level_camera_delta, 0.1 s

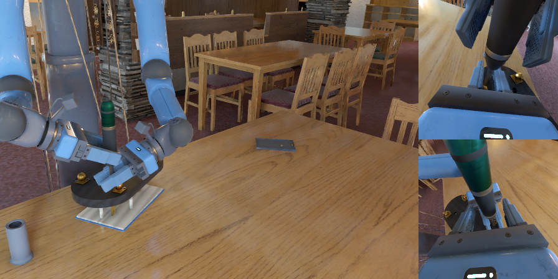R -215 362 788, 77 46 45, 46 9 -88, 62. L -232 437 781, -74 36 -57, -63 -10 77, 23. Base. Camera 573, 1 38 92, 100 -3 0

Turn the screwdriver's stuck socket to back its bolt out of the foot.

R500500500 L499500501500516501500 B500500500
